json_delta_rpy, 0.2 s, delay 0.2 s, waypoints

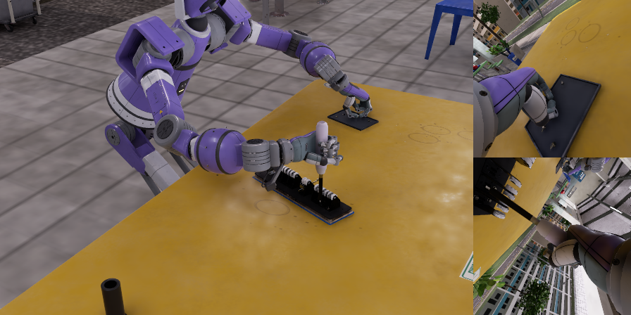R 764 -281 185, 98 18 -2, -18 98 0, 0, tips 35 65 102, 20 40 65, 5 39 65, -10 38 58. L 560 309 -1, 3 3 -100, -74 -67 -4, 0, tips 18 -39 106, 19 -56 108, 7 -43 73, -10 -41 65. Base. Camera 1275 -1522 905, -49 73 -48, 84 54 -3

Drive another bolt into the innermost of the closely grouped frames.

{"right": {"position": {"x": 0.0, "y": 0.3, "z": 0.8}, "rotation": {"roll": 0.0, "pitch": 0.3, "yaw": 0.0}, "thumb": {"thumb_x": -0.3, "thumb_y": 0.6, "thumb_z": -0.4}, "index": {"index_x": 0.5, "index_y": 6.0, "index_z": -6.9}, "middle": {"middle_x": -0.2, "middle_y": 8.0, "middle_z": -6.0}, "ring": {"ring_x": -0.7, "ring_y": 6.0, "ring_z": -5.0}}, "left": {"position": {"x": -0.6, "y": -0.7, "z": -2.8}, "rotation": {"roll": -0.2, "pitch": 0.3, "yaw": -0.1}, "thumb": {"thumb_x": 0.0, "thumb_y": -4.0, "thumb_z": 0.2}, "index": {"index_x": 0.3, "index_y": 3.9, "index_z": 0.2}, "middle": {"middle_x": -0.1, "middle_y": -0.3, "middle_z": 0.8}, "ring": {"ring_x": 0.0, "ring_y": 1.0, "ring_z": 1.8}}, "base": {"forward": 0.0, "left": 0.1, "turn_left": 0.0}}
